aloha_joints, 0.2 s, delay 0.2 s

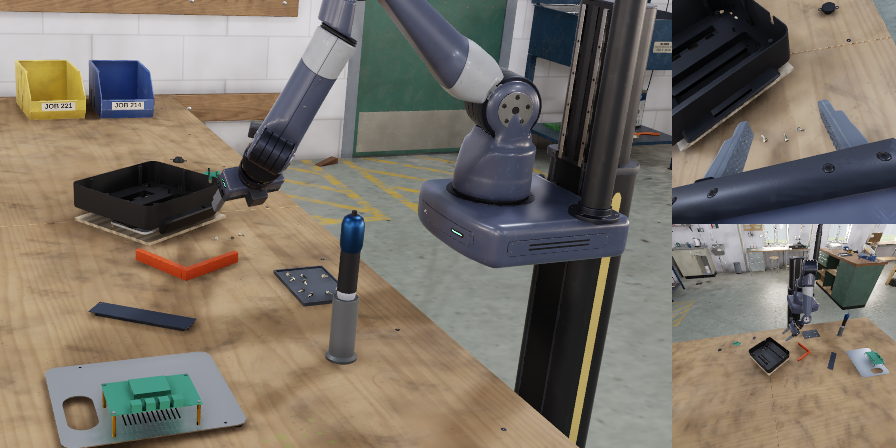R joints 10 58 95 -77 49 -44, 476 -238 81, 2 -75 -66, -99 -11 10, 73. Torso joints 528. Base. Camera 1024 1420 664, -39 -86 -33, -92 39 8
[0.172, 1.007, 1.664, -1.341, 0.854, -0.767, 0.67, 0.528, 0.000, 0.000, 0.000]

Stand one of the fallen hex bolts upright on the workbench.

[0.133, 1.121, 1.771, -1.825, 0.978, -0.298, 0.54, 0.528, 0.000, 0.000, 0.000]
